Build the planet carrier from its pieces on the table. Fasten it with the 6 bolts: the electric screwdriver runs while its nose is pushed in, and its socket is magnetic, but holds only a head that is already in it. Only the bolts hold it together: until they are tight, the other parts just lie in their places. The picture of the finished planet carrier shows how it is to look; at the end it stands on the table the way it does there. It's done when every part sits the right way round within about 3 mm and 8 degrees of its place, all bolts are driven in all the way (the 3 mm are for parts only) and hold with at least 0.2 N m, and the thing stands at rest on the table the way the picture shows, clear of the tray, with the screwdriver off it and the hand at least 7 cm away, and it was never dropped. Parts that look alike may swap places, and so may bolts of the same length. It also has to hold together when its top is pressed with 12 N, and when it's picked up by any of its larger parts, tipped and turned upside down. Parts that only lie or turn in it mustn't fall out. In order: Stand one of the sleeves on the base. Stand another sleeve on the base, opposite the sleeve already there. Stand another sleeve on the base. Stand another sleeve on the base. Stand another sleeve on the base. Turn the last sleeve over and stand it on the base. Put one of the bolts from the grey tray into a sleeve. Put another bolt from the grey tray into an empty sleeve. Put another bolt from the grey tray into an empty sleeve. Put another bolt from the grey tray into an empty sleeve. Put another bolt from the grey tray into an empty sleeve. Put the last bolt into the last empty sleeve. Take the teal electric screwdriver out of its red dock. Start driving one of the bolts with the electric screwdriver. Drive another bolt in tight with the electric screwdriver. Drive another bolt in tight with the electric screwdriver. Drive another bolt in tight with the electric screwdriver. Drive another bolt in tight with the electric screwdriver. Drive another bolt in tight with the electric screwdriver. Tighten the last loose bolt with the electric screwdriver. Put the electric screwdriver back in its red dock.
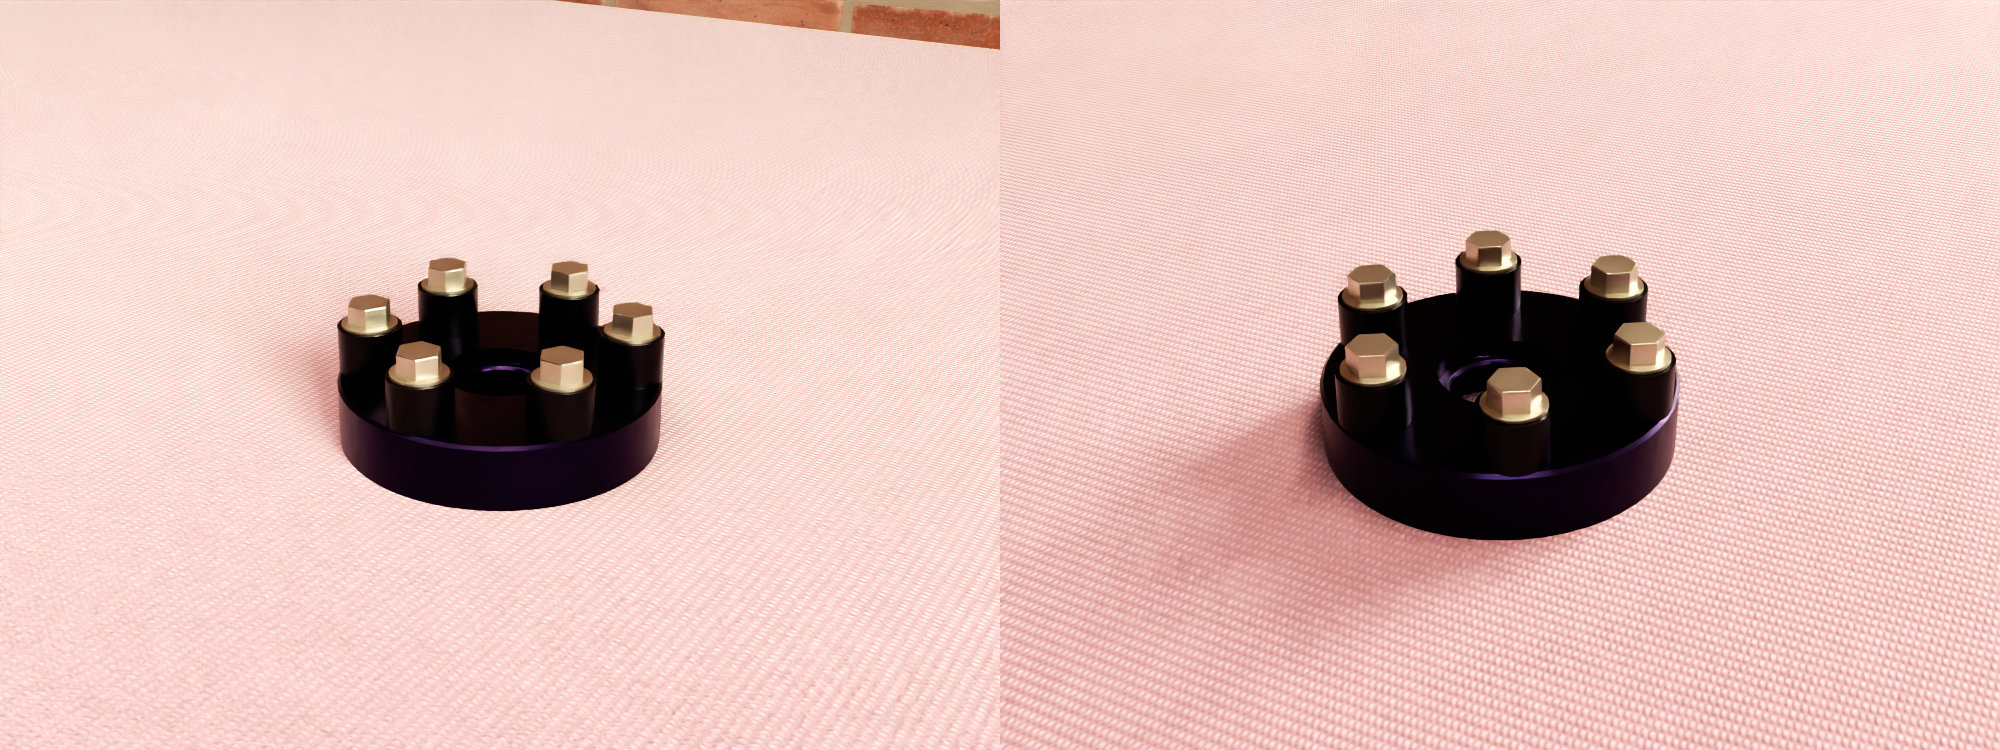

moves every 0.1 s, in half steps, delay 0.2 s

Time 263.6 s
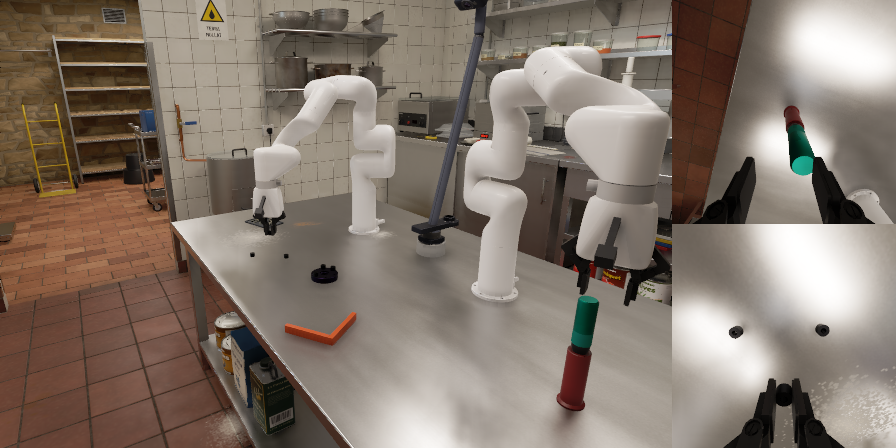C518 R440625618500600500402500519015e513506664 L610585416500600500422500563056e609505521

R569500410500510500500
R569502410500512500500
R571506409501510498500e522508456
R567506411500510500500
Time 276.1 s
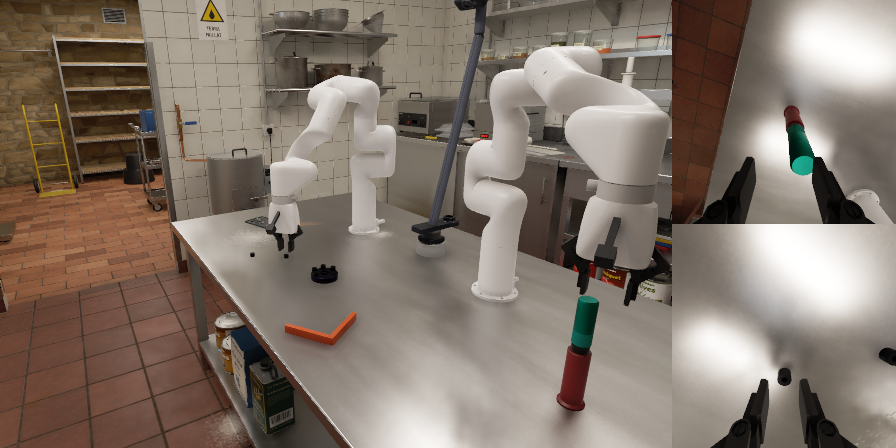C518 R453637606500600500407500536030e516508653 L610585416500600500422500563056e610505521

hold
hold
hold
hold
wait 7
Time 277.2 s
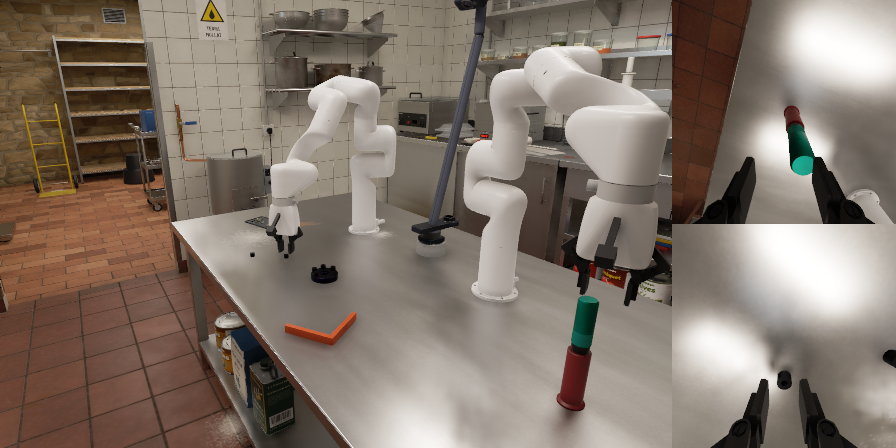C518 R453637606500600500407500536030e516508653 L610585416500600500422500563056e609505521

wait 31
R501504498
R499510498
R499516498
R499518498
R501518498
R498512499
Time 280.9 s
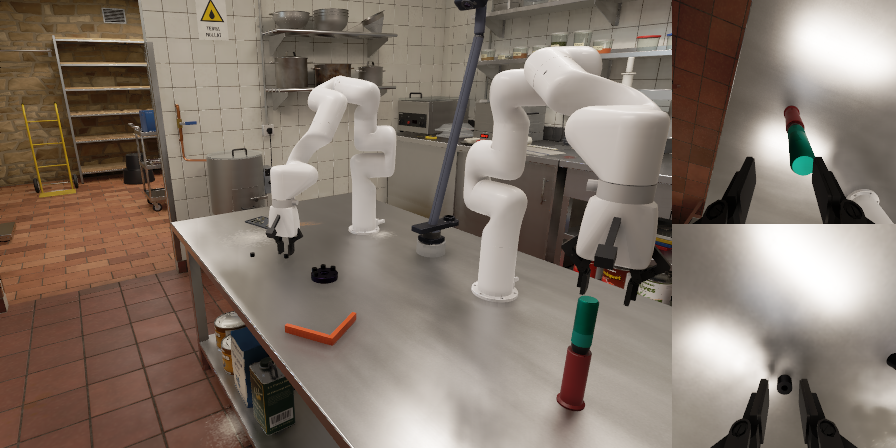C518 R453639605500600500407500536030e516509651 L610585416500600500422500563056e610505521

R498508501
hold
hold
R502500501500500500469
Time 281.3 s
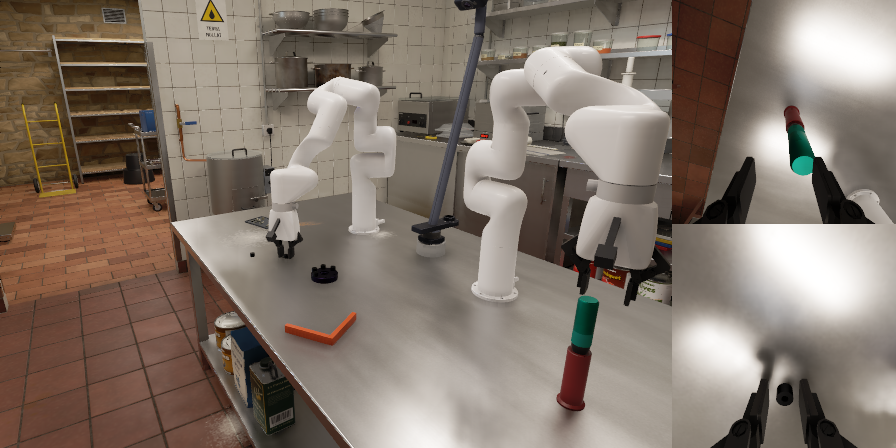C518 R453642605500600500407500536030e516510648 L610585416500600500422500563056e610505521

hold
R500500500
hold
hold
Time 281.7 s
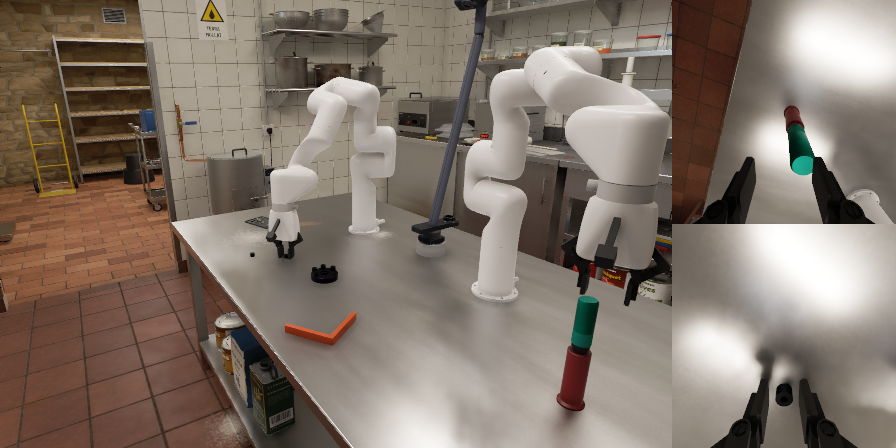C518 R453642605500600500407500536030e516510648 L610585416500600500422500563056e610505521

hold
hold
hold
hold
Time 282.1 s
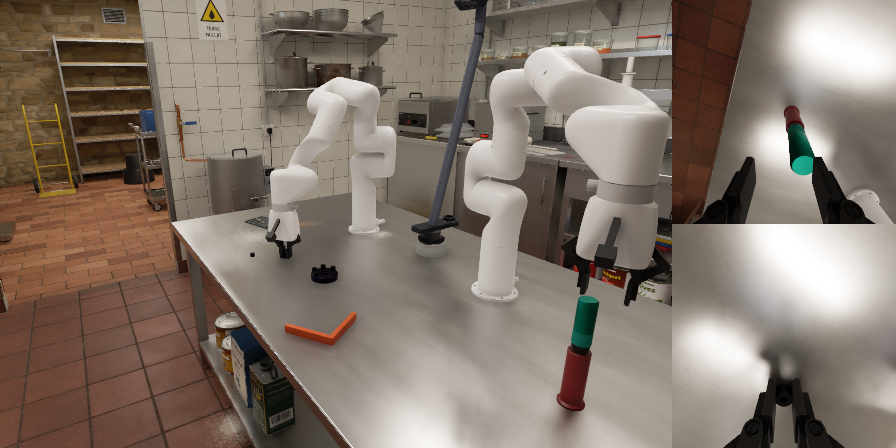C518 R453642605500600500407500536015e516510647 L610585416500600500422500563056e610505521

hold
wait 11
R500492500
R501480498
R505462491
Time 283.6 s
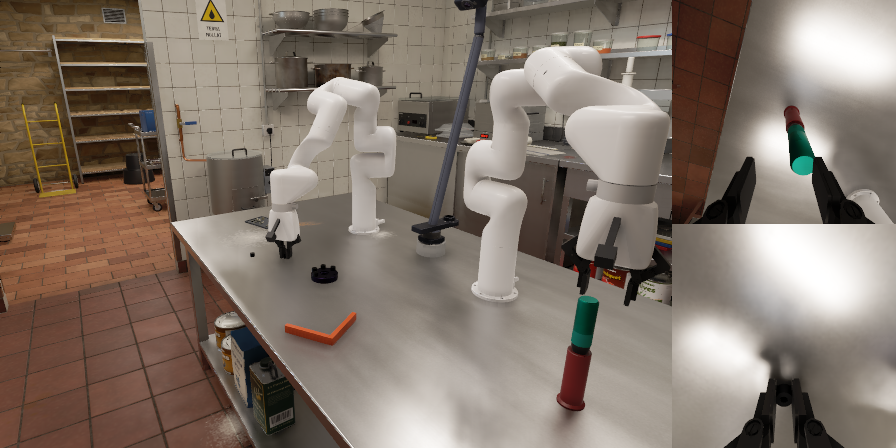C518 R453641605500600500407500536015e516510648 L610585416500600500422500563056e609505521

R514444481
R529438465
R550444446
R568460429
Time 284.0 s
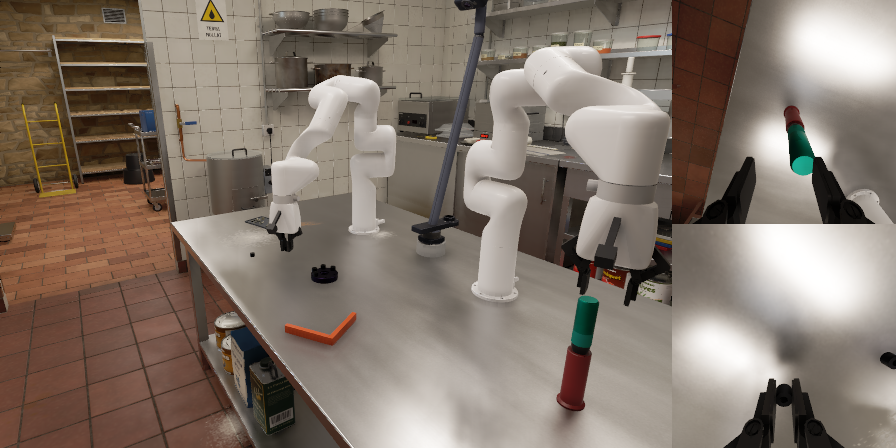C518 R455633603499600499407500537015e517507655 L610585416500600500422500563056e609505521

R572476421
R575488418
R580494416
R577498417
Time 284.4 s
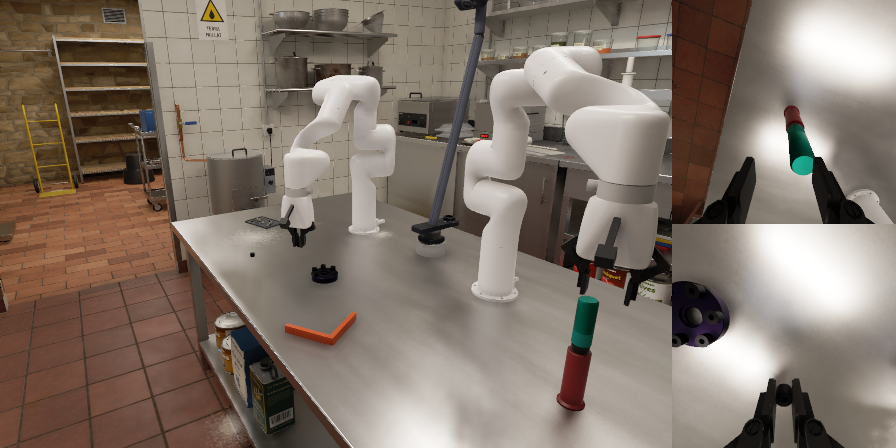C518 R471625586500600500407500537015e519506659 L610585416500600500422500563056e610505521

R579504419e533512452
R574512422
R568522427
R554532439
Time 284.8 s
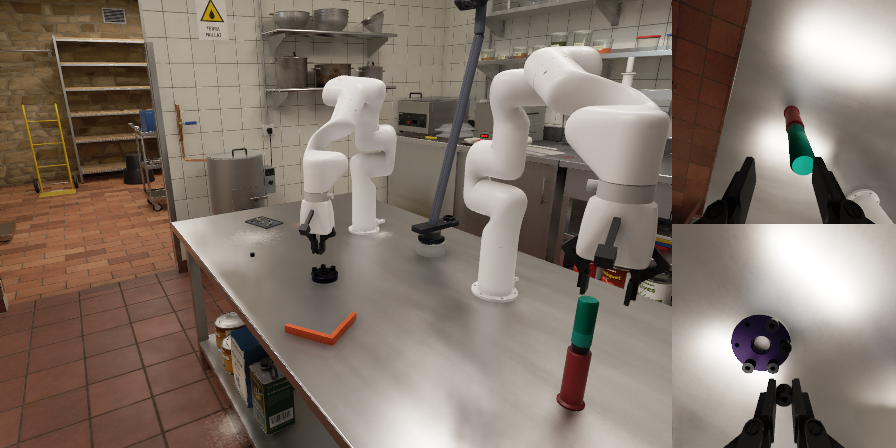C518 R485625571500600500407500536015e523508653 L610585416500600500422500563056e610505521

R537544461
R516544482
R504534493
R501520498
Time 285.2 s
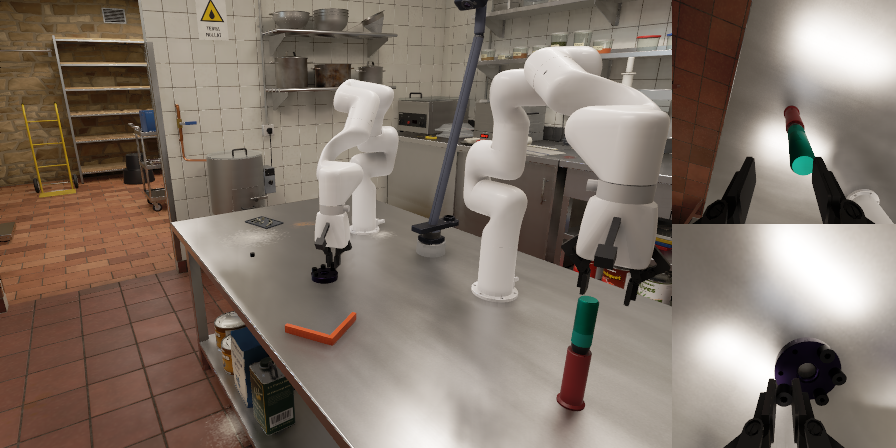C518 R495634560500600500407500536015e530513640 L610585416500600500422500563056e610505521

hold
hold
hold
hold
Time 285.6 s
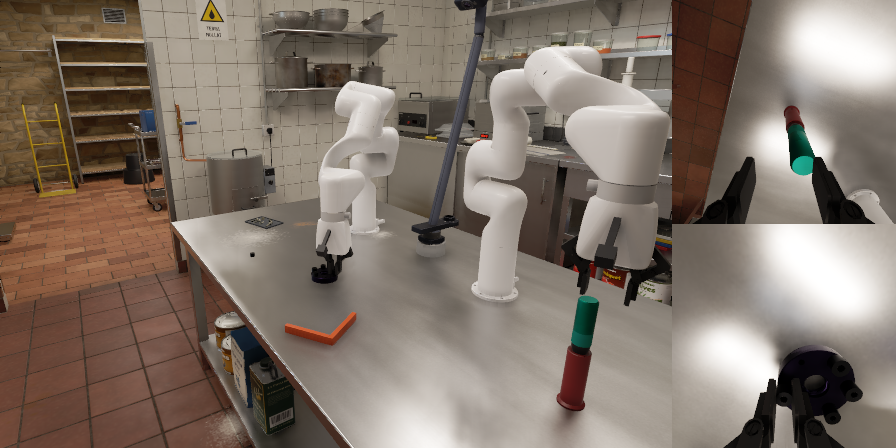C518 R495636560500600500407500536015e530514638 L610585416500600500422500563056e610505521

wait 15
R498502499
R497504497
hold
R501504498
R500504500
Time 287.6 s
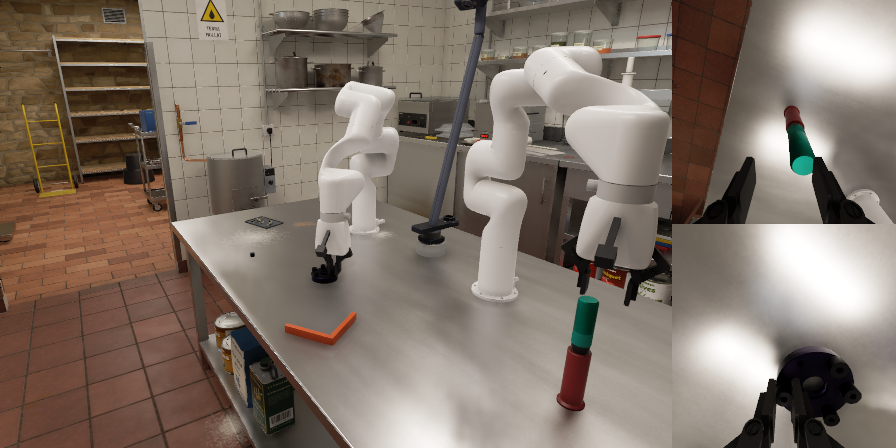C518 R495637560500600500407500536015e530515638 L610585416500600500422500563056e610505521

R499504502500500500515
hold
hold
hold
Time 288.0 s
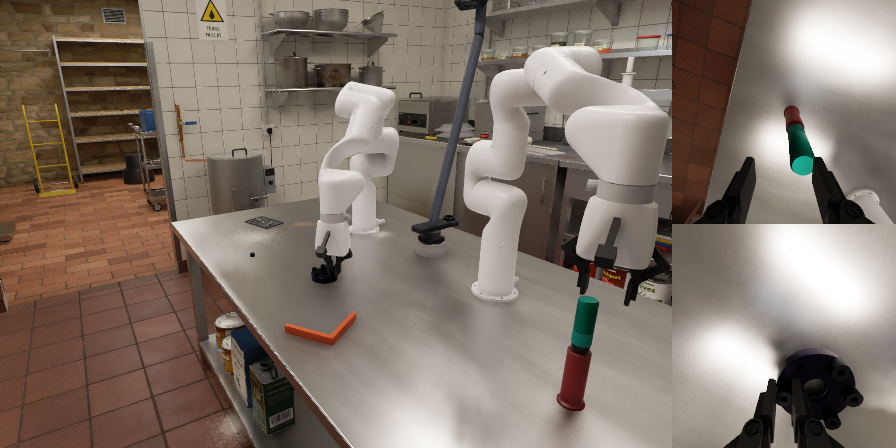C518 R495638560500600499407500536018e530515637 L610585416500600500422500563056e610505521

hold
hold
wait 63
R498490499
R498476499
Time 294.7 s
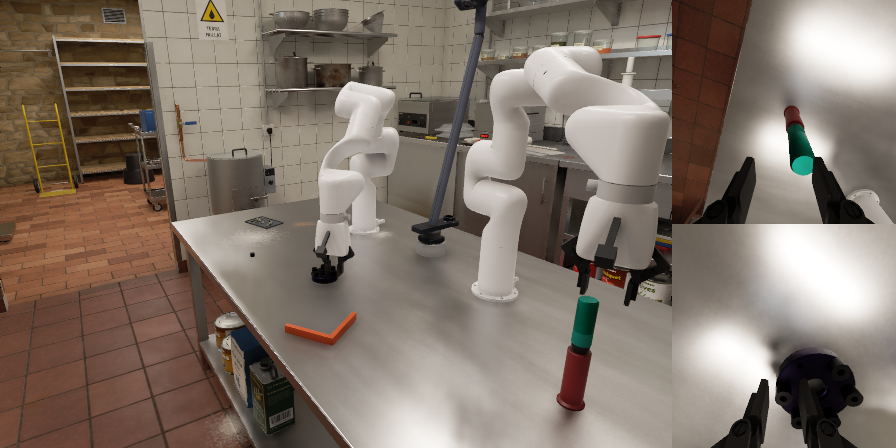C518 R495638560500600499407500536030e530515638 L610585416500600500422500563056e610505521

R486460504
R474454515
R448458534
R431470548
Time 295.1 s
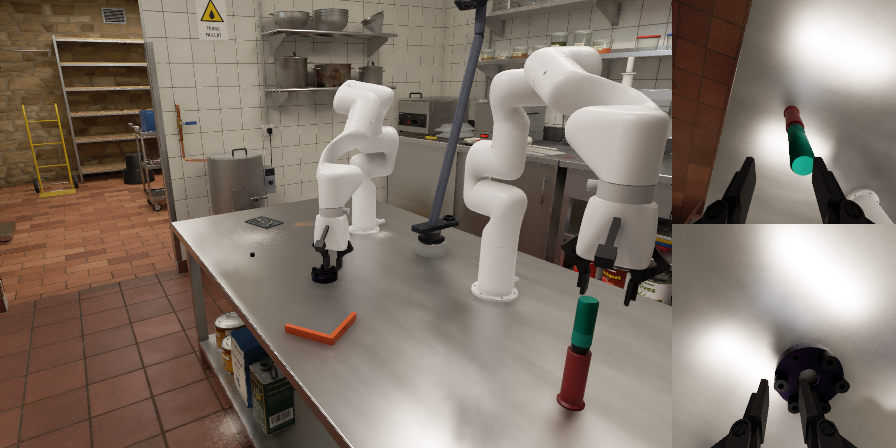C518 R493632561500600499407500536030e529513640 L610585416500600500422500563056e609505521

R416480558
R412486561
R411492565
R408496568
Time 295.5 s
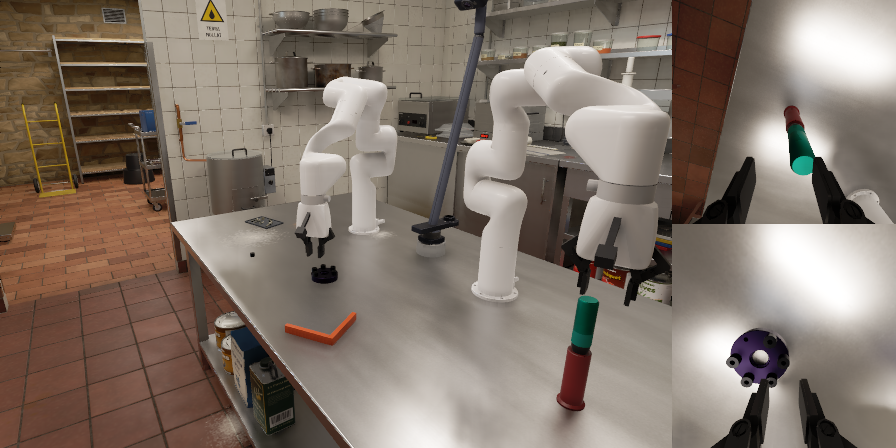C518 R476625572500600499407500536030e523509649 L611585416500600500422500563056e609505521

R409498566e486498506
R406500570
R409502566
R407504566
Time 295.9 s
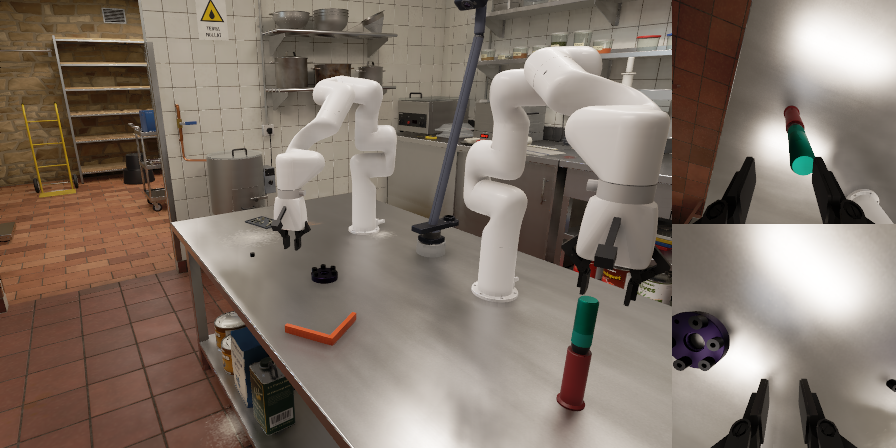C518 R459625585500600499407500536030e520508652 L610585416500600500422500563056e610505521

R404508567
R401510566
R410518563
R418524557
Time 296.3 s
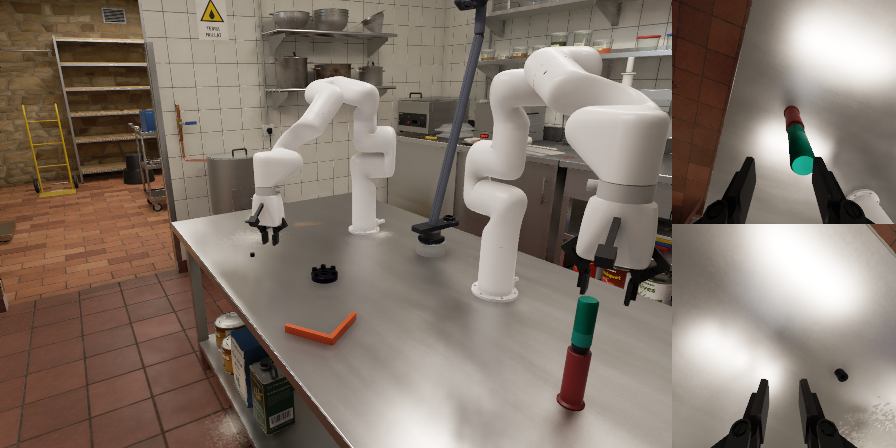C518 R437626600500600500407500536030e513510648 L610585416500600500422500563056e610505521

R441532543
R459538532e474524467
R481538515
R493530508
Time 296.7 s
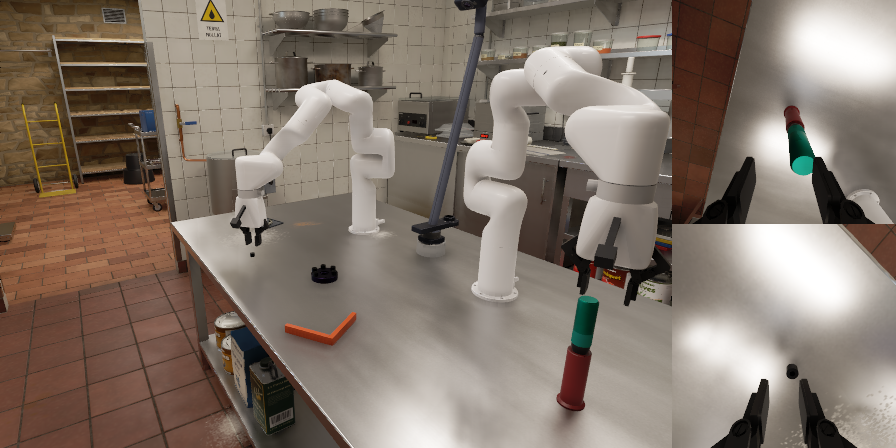C518 R424632609500600500407501537030e507514643 L610585416500600500422500563056e610505521

R499516504
hold
hold
hold
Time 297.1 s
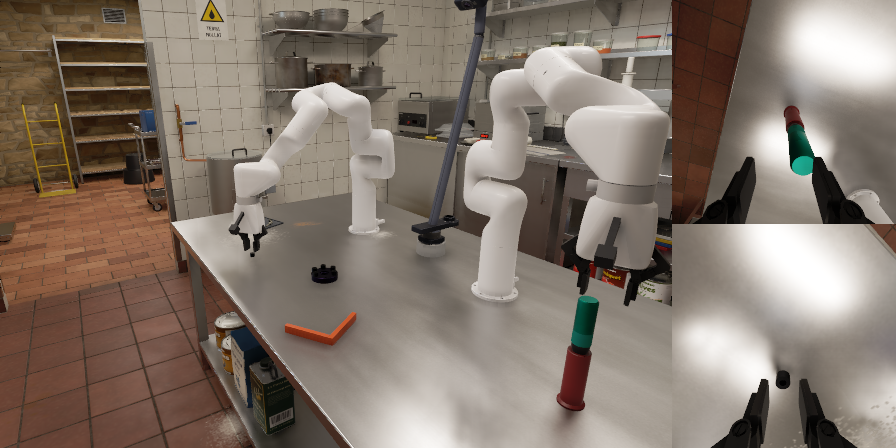C518 R422637611500600500407500536030e505517639 L610585416500600500422500563056e610505521

R501500498
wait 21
R500500500499498498500
R500500500495492496500
R498498499488484492500
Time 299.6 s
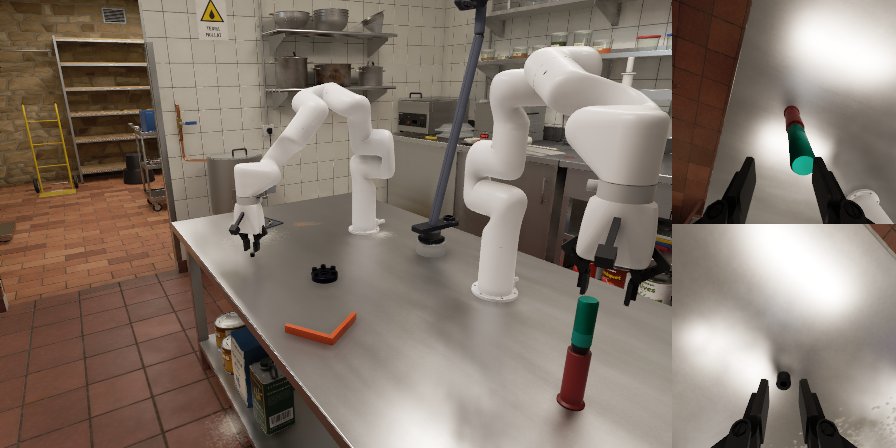C518 R422637610500600500407500536030e505517639 L610585416500600500422500563056e610505521

R501498498483478487500
R498498499481476486500
R501498498481474486500
R498496499479474485500
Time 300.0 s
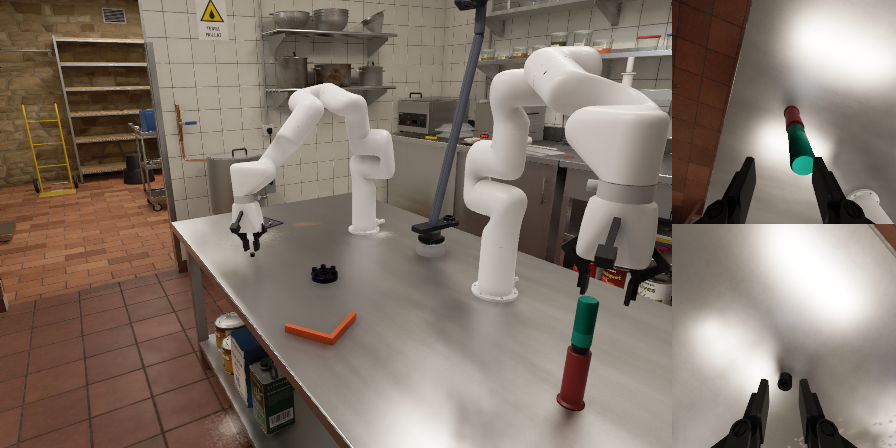C518 R422637610508599492403510524030e502517641 L610585416500600500422500563056e609505521

R499498502479476487500
R499500502477476487500
R500498500476476489500
R498496501476476489500
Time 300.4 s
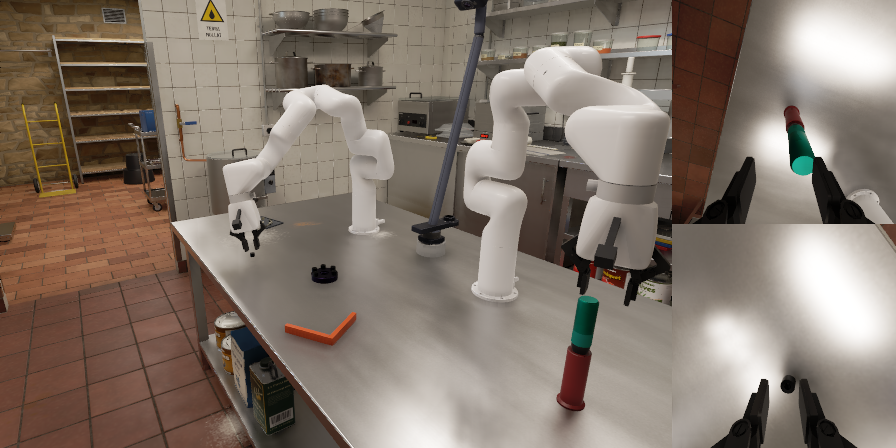C518 R423636610520596480402521504030e496518644 L610585416500600500422500563056e609505521

R498498501476476491500
R499500502474476490500
R500498500474478490500
R498498501473478492500
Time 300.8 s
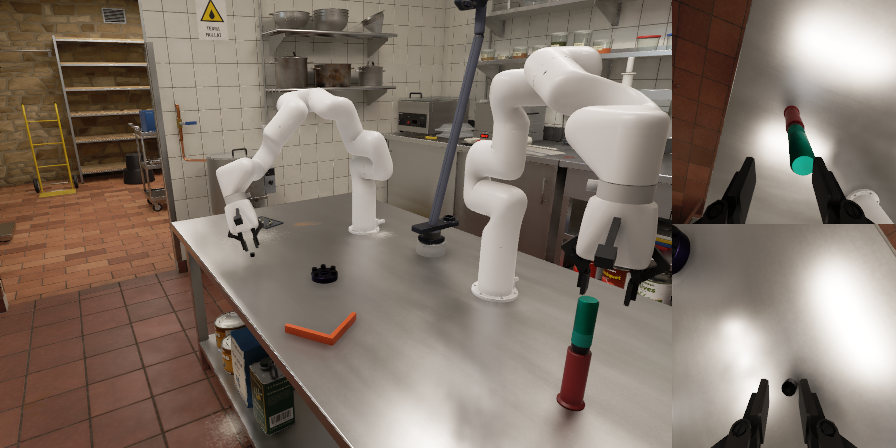C518 R422636610531590469405527483030e490520646 L610585416500600500422500563056e609505521

R499498502473478492500
R500498500473480494500
R498498501471480493500
R497500503471482493500
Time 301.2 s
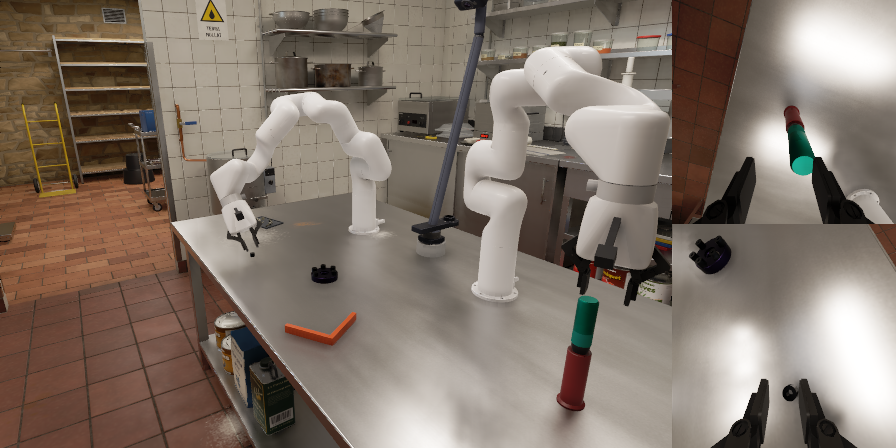C518 R422635610543581459412527462030e483523648 L610585416500600500422500563056e609505521

R499500502470482495500
R500500500470482497500e468528509
R498500501470482497500
R498500501470484495500
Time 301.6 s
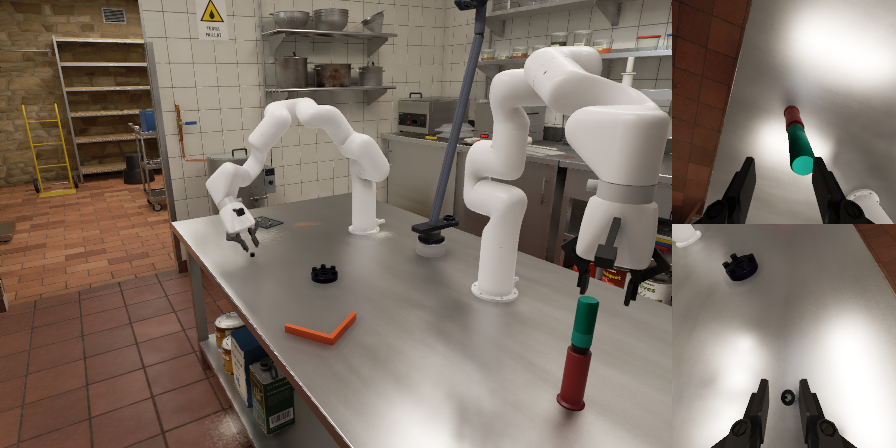C518 R422635610552569449419521445030e476528651 L610585416500600500422500563056e609505521

R499500504468486496500
R499500502470486497500
R499500502473488498500
R501500498480492498500
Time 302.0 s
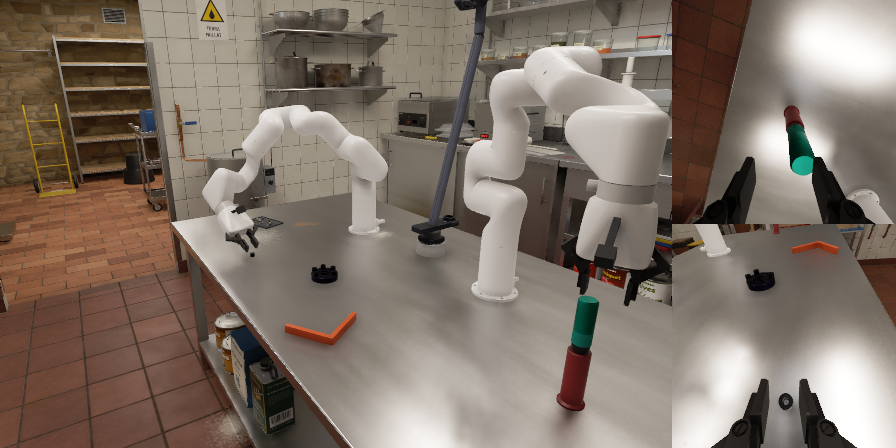C518 R422635611560554441427507432030e467536655 L610585416500600500422500563056e609505521

R499502502486496498500
R500500500492498500500
hold
hold
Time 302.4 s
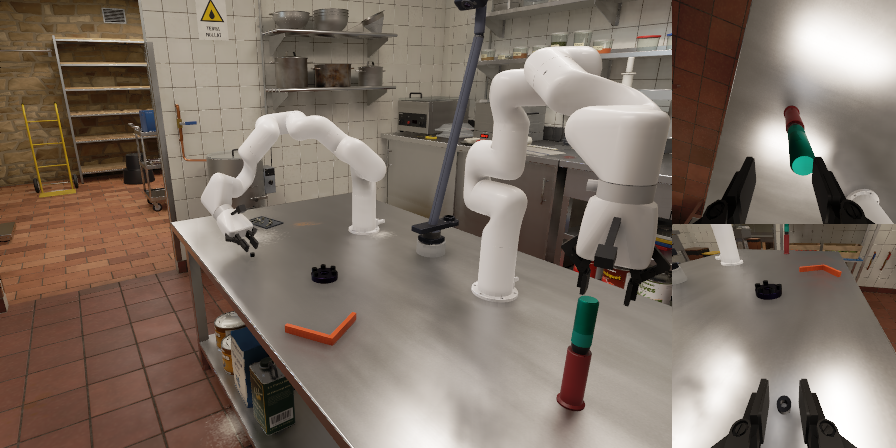C518 R422635611563547439430501428030e464539657 L610585416500600500422500563056e609505521

hold
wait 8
R499504502
R499510502
R499518502
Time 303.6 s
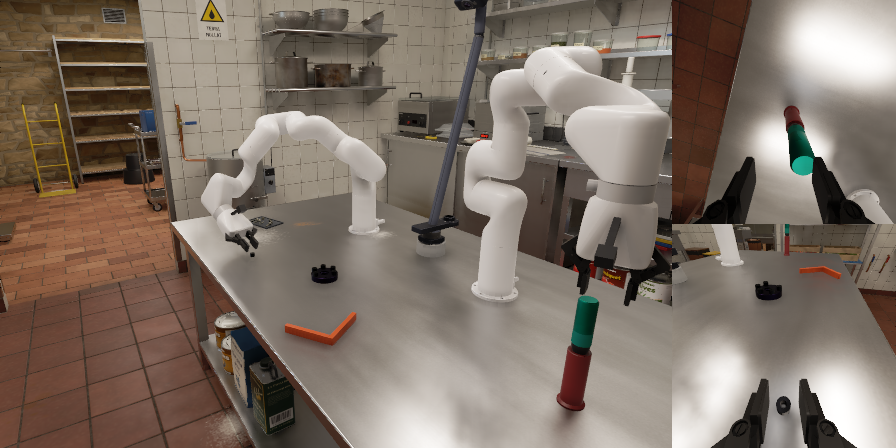C518 R422635611563547438430500428030e464540657 L610585416500600500422500563056e610505521

R500518500
R500516500
R500512500
R500508500
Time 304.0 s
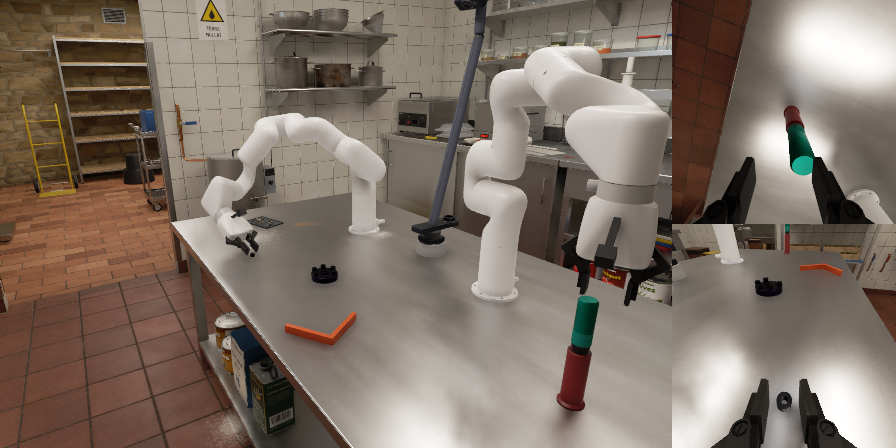C518 R422639611563547438430500428030e463541657 L610585416500600500422500563056e610505521

hold
hold
R500500500500500500470
hold
hold
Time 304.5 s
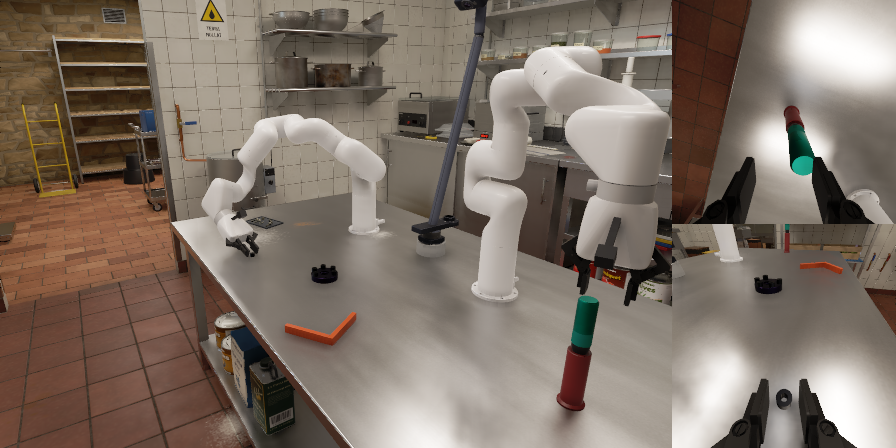C518 R422640611563547438430500428030e462542657 L610585416500600500422500563056e609505521

hold
hold
hold
hold
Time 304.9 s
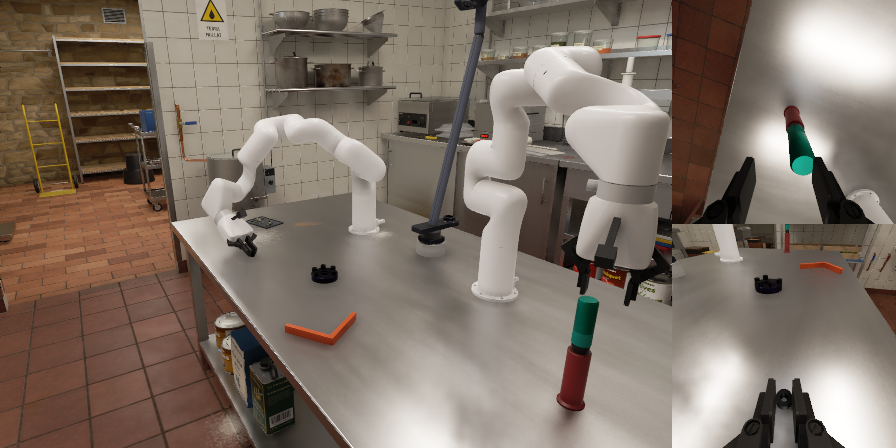C518 R422640611563547438430500428016e462542657 L610585416500600500422500563056e610505521

hold
hold
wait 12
R500496500505500506500
R501494498511500512500
